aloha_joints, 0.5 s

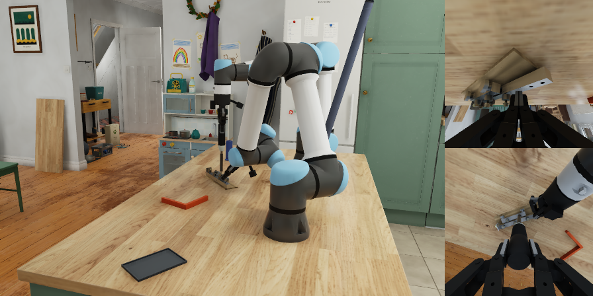R joints 33 4 99 103 90 10, 418 -30 261, 1 0 -100, -39 92 -1, 33. L joints 48 24 136 191 118 38, 380 33 52, 65 -2 -76, 3 100 0, 0. Camera -59 1540 522, 28 -94 -21, -96 -29 1
[0.836, 0.415, 2.376, 3.326, 2.056, 0.670, 0.00, 0.576, 0.070, 1.723, 1.796, 1.578, 0.172, 0.38]

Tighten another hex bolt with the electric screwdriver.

[0.836, 0.423, 2.375, 3.331, 2.055, 0.670, 0.00, 0.578, 0.078, 1.742, 1.822, 1.578, 0.173, 0.27]
